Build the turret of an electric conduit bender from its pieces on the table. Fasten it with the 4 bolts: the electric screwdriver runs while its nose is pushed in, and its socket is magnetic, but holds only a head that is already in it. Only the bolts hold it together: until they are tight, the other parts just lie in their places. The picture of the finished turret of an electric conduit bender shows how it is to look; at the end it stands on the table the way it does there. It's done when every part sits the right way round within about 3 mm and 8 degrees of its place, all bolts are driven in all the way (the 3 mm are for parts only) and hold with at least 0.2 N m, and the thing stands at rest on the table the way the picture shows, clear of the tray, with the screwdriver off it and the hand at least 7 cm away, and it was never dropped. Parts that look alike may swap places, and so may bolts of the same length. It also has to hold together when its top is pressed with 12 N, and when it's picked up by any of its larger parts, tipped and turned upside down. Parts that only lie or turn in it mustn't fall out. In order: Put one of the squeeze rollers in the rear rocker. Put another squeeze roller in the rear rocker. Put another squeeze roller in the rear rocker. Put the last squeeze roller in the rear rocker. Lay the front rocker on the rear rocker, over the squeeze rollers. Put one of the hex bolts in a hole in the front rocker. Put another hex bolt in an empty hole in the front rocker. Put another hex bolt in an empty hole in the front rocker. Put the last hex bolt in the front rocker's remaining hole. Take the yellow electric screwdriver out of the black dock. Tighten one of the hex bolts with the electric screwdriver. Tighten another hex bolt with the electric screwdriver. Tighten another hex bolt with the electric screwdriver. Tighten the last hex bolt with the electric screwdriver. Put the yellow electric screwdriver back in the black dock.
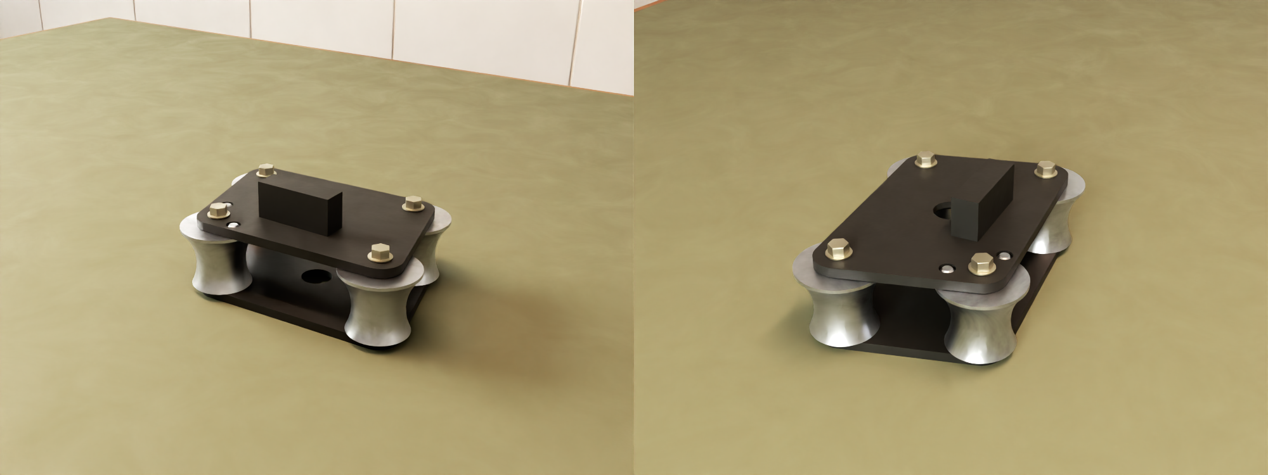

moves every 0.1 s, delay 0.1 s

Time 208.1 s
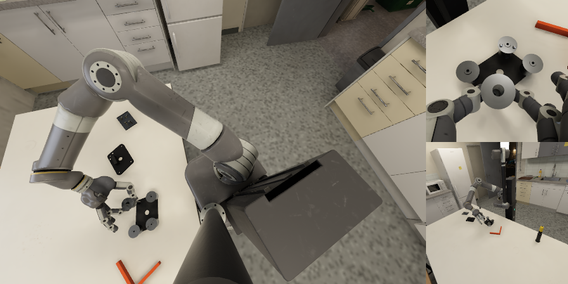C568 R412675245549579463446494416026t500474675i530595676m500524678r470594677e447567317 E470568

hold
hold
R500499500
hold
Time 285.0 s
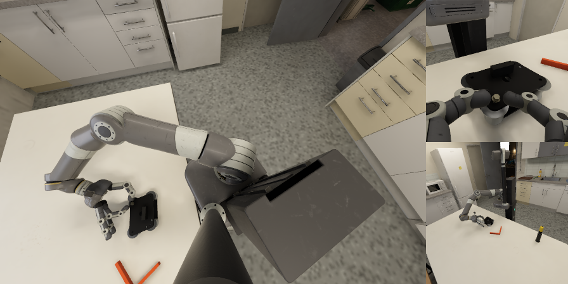C568 R413675244587535465462500407018t500478658i530624657m500519661r470624657e428600303 E470568

R495465515502506505500
R489468529504512510500
R484483541508517515500
R482496548511520517500
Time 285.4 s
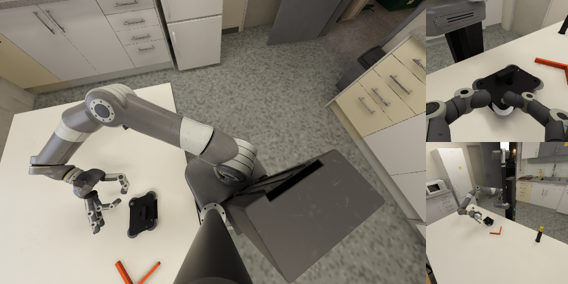C568 R409663253577547456450500413018t500478658i530624657m500519661r470624657e434586311 E470568

R482501549512521517500
R482502549513521517500
R482502549515521516500
R482503549515520513500
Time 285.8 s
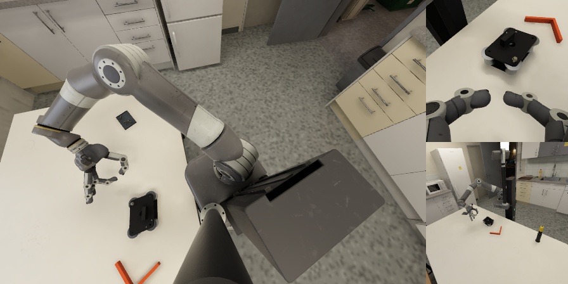C568 R400665274546572448425500433018t500478658i530624657m500519661r470624657e450568323 E470568

R482504549515518511500
R481504548515517510500
R481503547515515509500
R481503547514514507500
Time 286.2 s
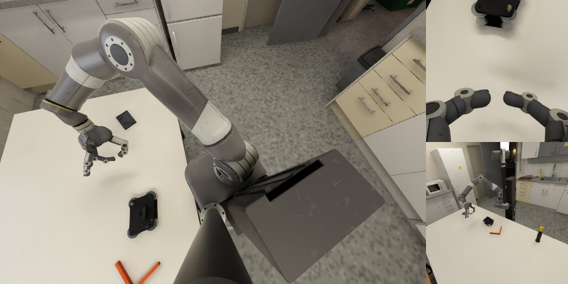C568 R390667296520588457410499457018t500478658i530624657m500519661r470624657e461557325 E470568

R481504546512512505500
R481505546511510504500
R480505546510509504500
R480505546509508503500
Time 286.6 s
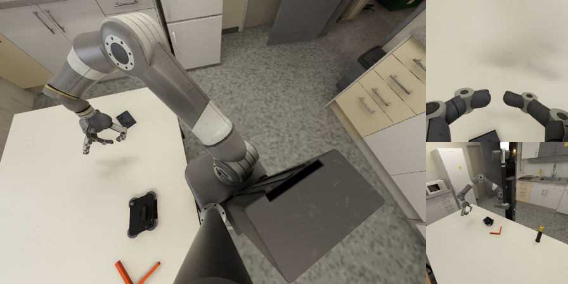C568 R381670318507596471404499474018t500478658i530624657m500519661r470624657e462555325 E470568

R480505547508507502500
R479506548507506502500
R479506548506505502500
R480506546506505501500
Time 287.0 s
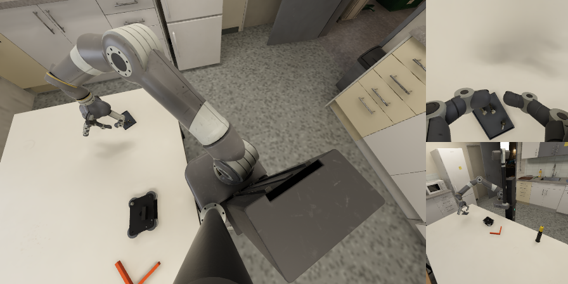C568 R372672339501598481401498484018t500478658i530624657m500519661r470624657e458561328 E470568

R480507544505505501500
R483511538505503501500
R488518529504502501500
R492523518503502501500
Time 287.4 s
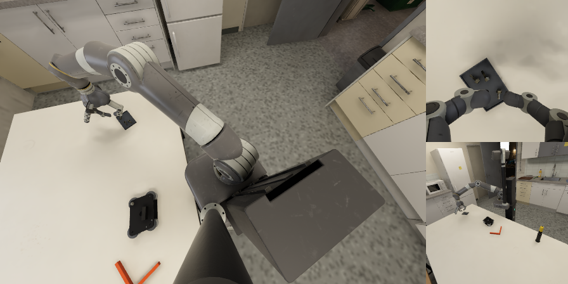C568 R364676358499599488400498491018t500478658i530624657m500519661r470624657e451574331 E470568

R495526512
R497523506
R499518502501500500500
R500510500
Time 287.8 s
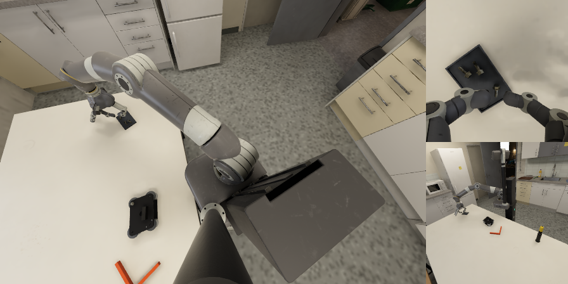C568 R362686363499599490400498492018t500478658i530624657m500519661r470624657e448583333 E470568

R500504499
hold
hold
hold
hold
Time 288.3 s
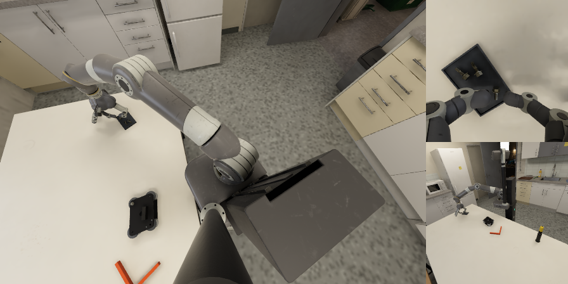C568 R362688363499600490400498492018t500478658i530624657m500519661r470624657e447584333 E470568

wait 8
R500503501
R500507501
R500508500
R500507500
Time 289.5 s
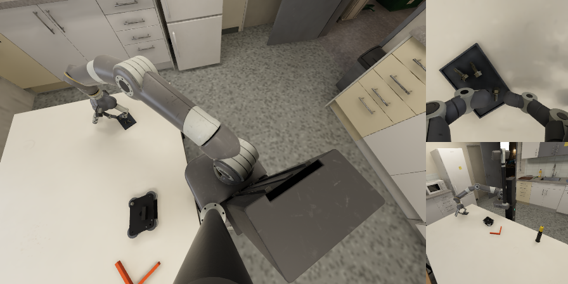C568 R362690363499600490400498492018t500478658i530624657m500519661r470624657e447585333 E470568

R500506500
R500505500
R500503500
hold
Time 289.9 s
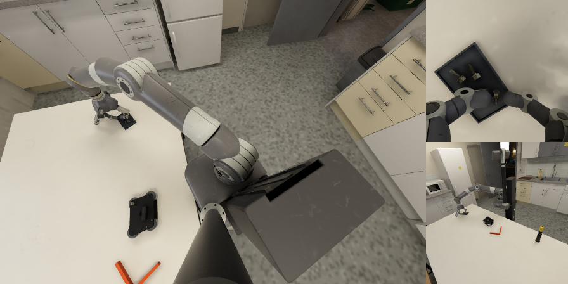C568 R362693363499600490400498492018t500478658i530624657m500519661r470624657e446586334 E470568

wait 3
Rt500505500m500494500
hold
Rt500505500
Rt500504500m500494500
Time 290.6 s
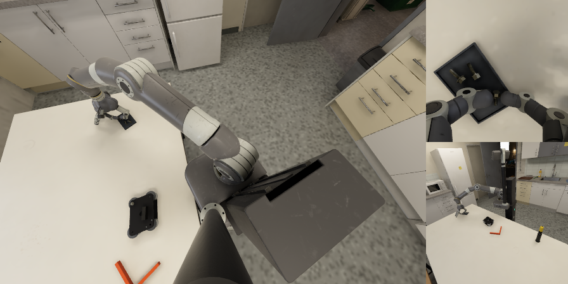C568 R362693363499600490400498492009t500482658i530624657m500515661r470624657e446587334 E470568

Rt500499500m500498499
Rt500500498i500498502m500496497r500498502
Rt500501498i500494505m500495497r500495504
Rt500503498i500493506r500494505
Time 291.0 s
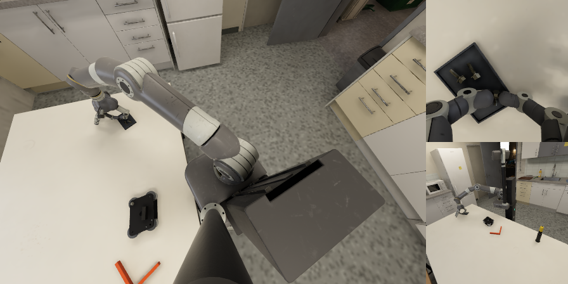C568 R362693363499600490400498492007t500482658i530623658m500513660r470624657e446586334 E470568

Ri500492506m500495498r500493506
Rt500504498i500492506m500494497r500493505
Rt500505498i500492506m500493497r500492506
Ri500492505r500492505
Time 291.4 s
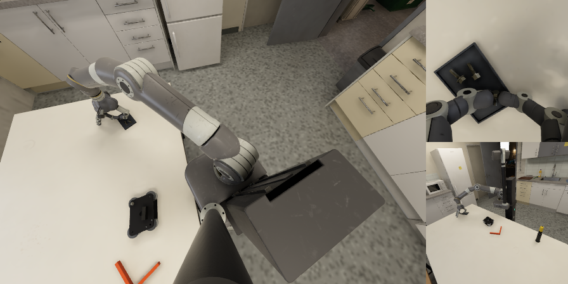C568 R362693363499600490400498492007t500482658i530614665m500513660r470615664e446587334 E470568

Ri500492505r500492505
Ri500492505m500492496r500492505
Ri500492505r500492505
Ri500492504r500492505
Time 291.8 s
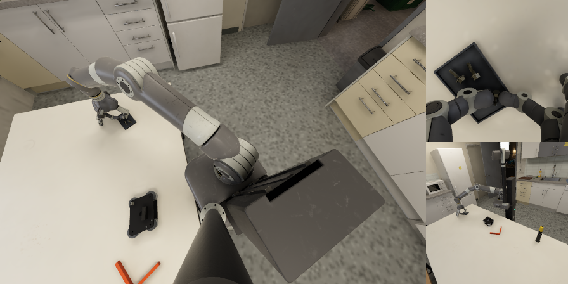C568 R362693363499600490400498492007t500483658i530605672m500513660r470610668e446586334 E470568

Rr500492505
Rr500492505
Ri500494503r500492505
Rr500492505
Rr500492505
Rr500492505
hold
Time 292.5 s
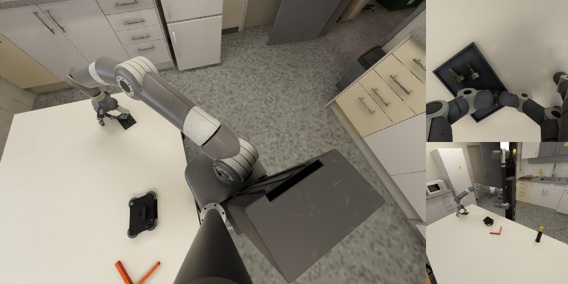C568 R361692363497600490400497492007t500483658i530597675m500513660r470606671e447586334 E470568

Rr500493504
Rr500494503
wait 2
Rr500493504
Rr500492504
hold
R503497500
R503488500r500492504
R505475496499500499500r500492504
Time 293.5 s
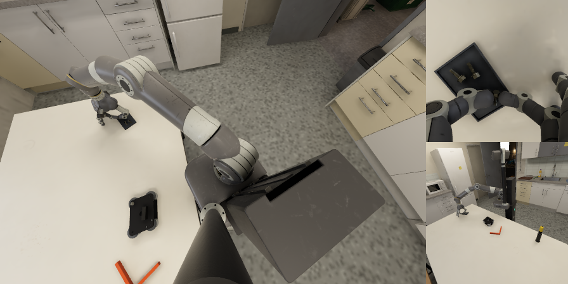C568 R362691363498600490400497492007t500483658i530595676m500513660r470601673e447585334 E470568

R509463490497501499500r500495502
R518463481495501498500
R527475472492502498500
R532486465490502499500
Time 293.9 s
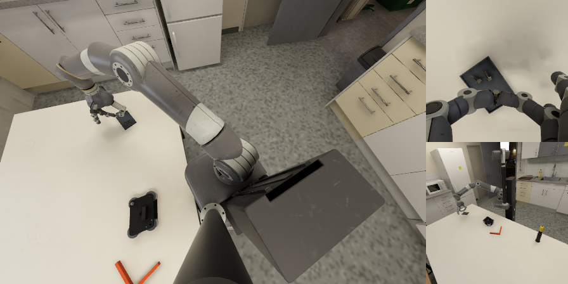C568 R368677356499599485400498493007t500483658i530595676m500513660r470594676e452574333 E470568

R535491463490502499500
R536493461490503499500
R535493461489502499500e527477504
R534494462489502499500
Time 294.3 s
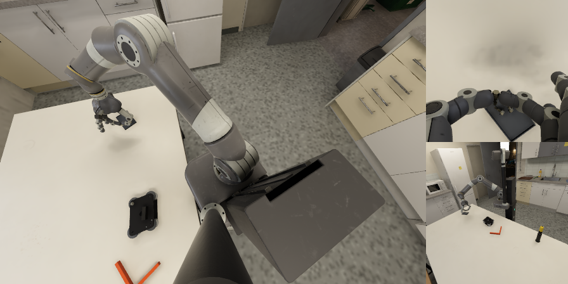C568 R383673339498596471400498497007t500483658i530595676m500513660r470594676e464559332 E470568

R535495462489502499500
R534495460488502499500
R533495461488503499500
R533495461488503499500
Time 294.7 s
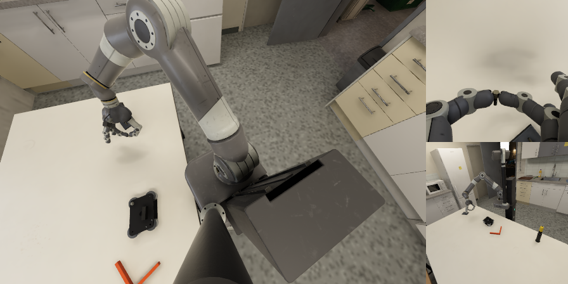C568 R397670321498590456400498501007t500483658i530595676m500513660r470594676e475550333 E470568

R532494459488502499500
R531493458487502500500
R530493458487503500500
R529493458487503500500
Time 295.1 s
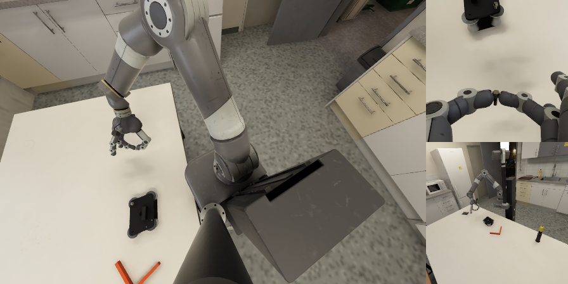C568 R411667302496581441400498505007t500483658i530595676m500513660r470594676e485544332 E470568

R528494456486503500500
R526494455486503501500
R523494455485503501500
R521494454485503501500
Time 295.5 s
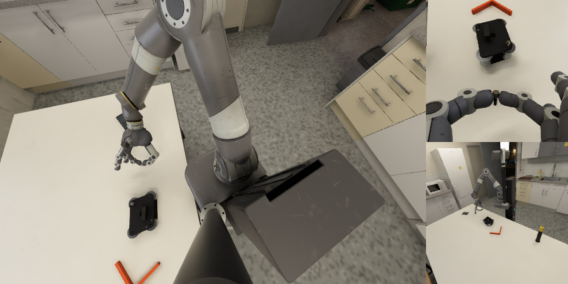C568 R423664282492568427400499510007t500483658i530595676m500513660r470594676e493541333 E470568

R520493453485503501500
R520494454485503501500
R518495457485503502500
R515501464487503502500
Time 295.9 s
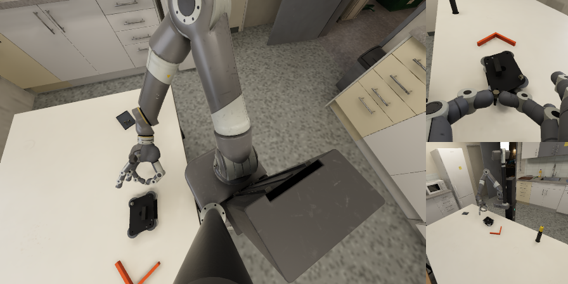C568 R431660261487551415401500514007t500483658i530595676m500512660r470594676e496544339 E470568

R512508472491502501500
R508515480494502501500
R505521489496501501500t500505497
R503520495
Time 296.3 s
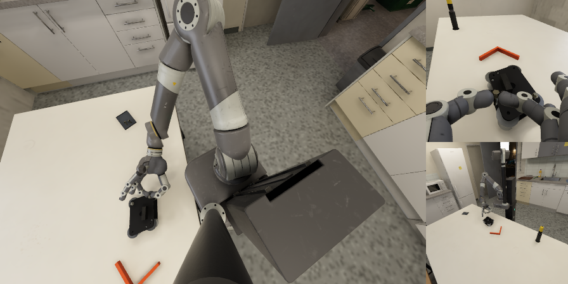C568 R436665249484539409402500517007t500483658i530595676m500512660r470594676e494556350 E470568

R501516498
R500510499
hold
hold
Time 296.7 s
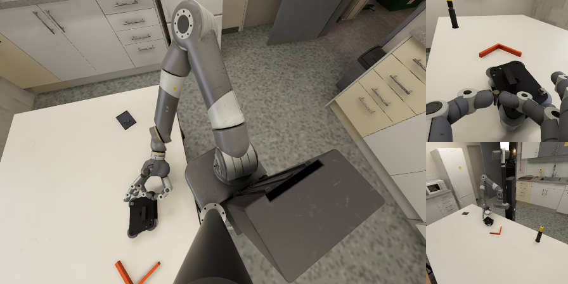C568 R436671248484538409402500517007t500483658i530595676m500512660r470594676e491565356 E470568

hold
hold
hold
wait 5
R495501501499500500500
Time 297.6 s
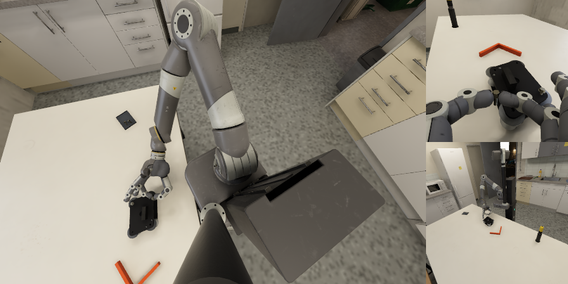C568 R436670248484538409402499517007t500483658i530595676m500512660r470594676e491565355 E470568

R489503502
R486504502499500500500
R485503501
R488504501499501500500
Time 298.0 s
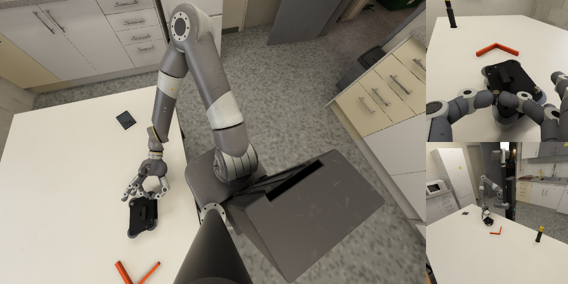C568 R432672249484537409401500517007t500483658i530595676m500512660r470594676e488567356 E470568

R492505501
R496506501
R498506500m500493496
hold
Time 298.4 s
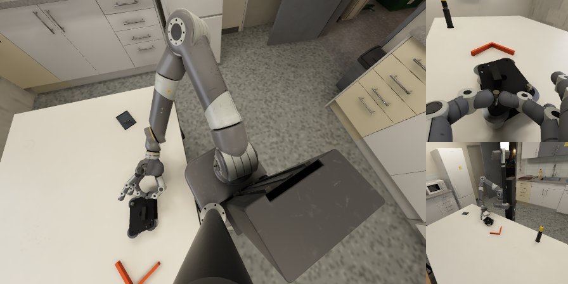C568 R428674249483536408402500518007t500483658i530595676m500512660r470594676e485570357 E470568

hold
hold
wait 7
R500501500
R500503500
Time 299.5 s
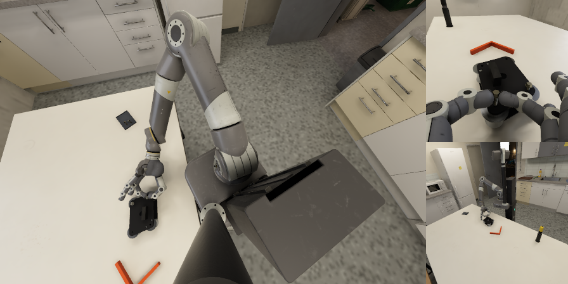C568 R428675249483536408402500518007t500483658i530595676m500513660r470594676e485571357 E470568

R500504500
R500503500
hold
hold
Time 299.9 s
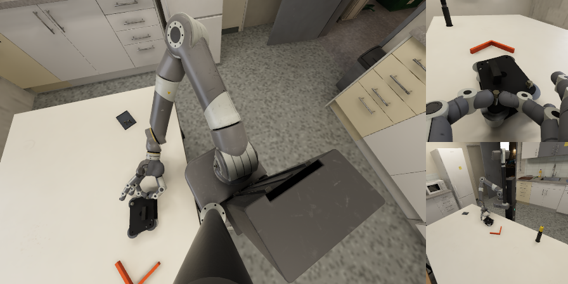C568 R428676249483536408402500518007t500483658i530595676m500513660r470594676e484572358 E470568

hold
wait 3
R500500501
R501501502
R501502502t500503498m500496498
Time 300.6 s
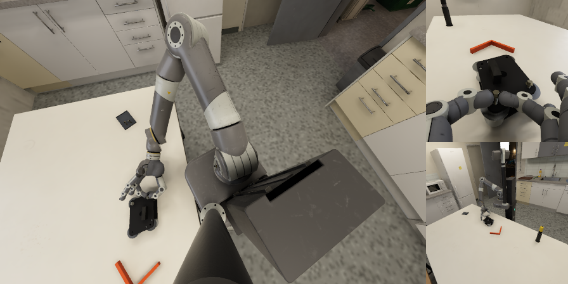C568 R428676250483536408402500518007t500483658i530595676m500513660r470594676e484572358 E470568

Rt500501500m500499500
Rt500499500m500501500
R500500500t500497500m500503500
Rt500495500m500505500
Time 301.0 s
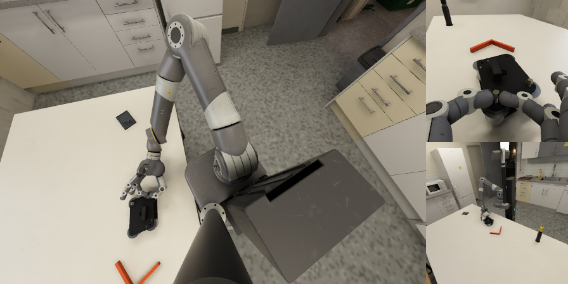C568 R428677250483536408402500518007t500482658i530595676m500513661r470594676e484573358 E470568

Rt500496500i500510495m500506500r500510495
Rt500498500i500517491r500517491
Ri500519489r500517491
Ri500516489r500516489
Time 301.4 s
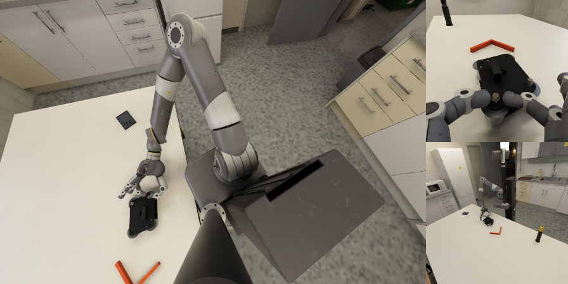C568 R428677250483536408402500518017t500479658i530607671m500519661r470606670e484573358 E470568

Ri500512491r500514490
Ri500510492r500511491
Rr500507494
Ri500503497
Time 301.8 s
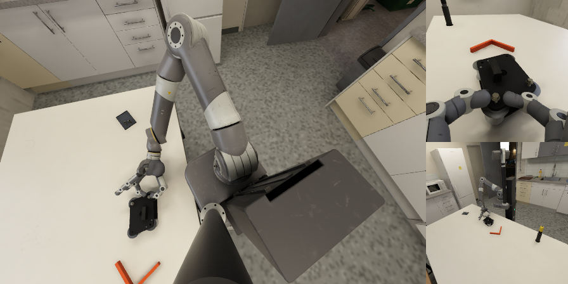C568 R428677250483536408402500518018t500478658i530622659m500519661r470622659e484573358 E470568

Ri500502498r500505496
Rr500505496
hold
hold
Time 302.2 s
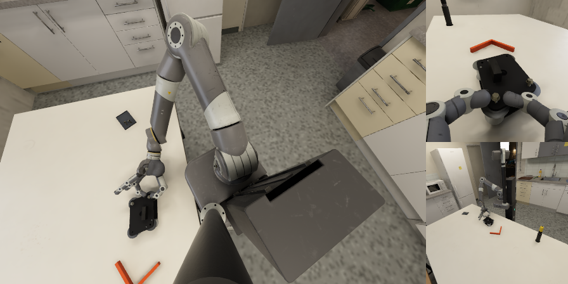C568 R428677250483536408402500518018t500478658i530624657m500519661r470623658e484573358 E470568

hold
hold
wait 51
R500497500
R500489500
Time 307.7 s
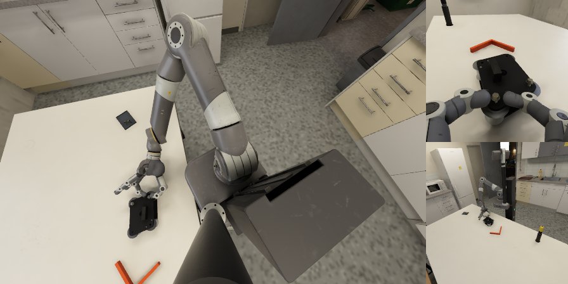C568 R428676250483536408402500518018t500478658i530625657m500519661r470625657e484573358 E470568

R499480502500501500500
R495470509502504500500
R488467518505508499500
R480478528508514498500
